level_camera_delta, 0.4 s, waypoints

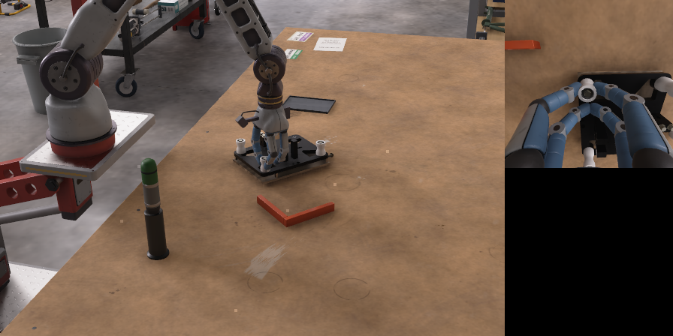R 12 874 1705, -2 100 0, -49 -1 87, 12, tips 19 -16 146, 18 12 146, -18 6 146, -18 -3 146. Base. Camera 928, -2 46 89, 100 4 0

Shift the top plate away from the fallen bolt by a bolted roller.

R499502500500500497488t499517493i499473485m500473484r500527483 B500500500
